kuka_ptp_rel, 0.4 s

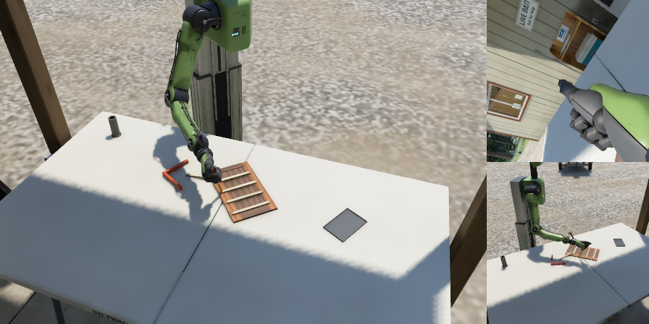R joints 6 29 75 -1 135, 629 -380 193, 88 47 7, 47 -83 -29, 0, tips 65 95 80, 23 35 61, 5 31 57, -11 29 55. Torso joints 764. Base. Camera 1587 -925 1197, -64 41 -65, 55 84 -1

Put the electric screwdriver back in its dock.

PTP_REL {A1 -1.11, A2 0.84, A3 2.89, A4 -0.65, A5 0.42}
